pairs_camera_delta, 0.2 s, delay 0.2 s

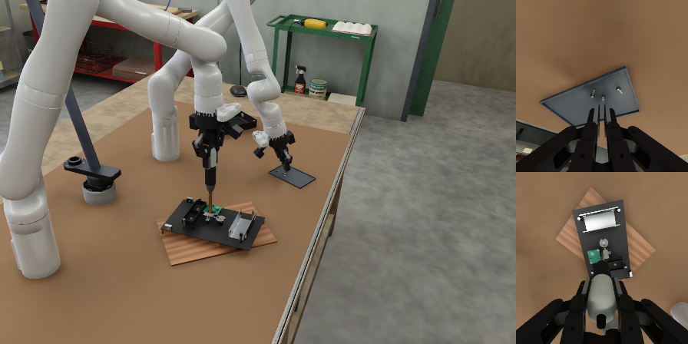R -131 -39 1210, -3 86 51, -46 44 -77, 30. L 100 -27 1593, 27 76 60, -39 -48 78, 6. Camera 829, 6 -86 -51

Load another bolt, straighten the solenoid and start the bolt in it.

R: position x=+1 y=+2 z=+1 rotation rx=+0.0 ry=+0.0 rz=+0.0 grip=-10 | L: position x=+0 y=+0 z=+0 grip=+2
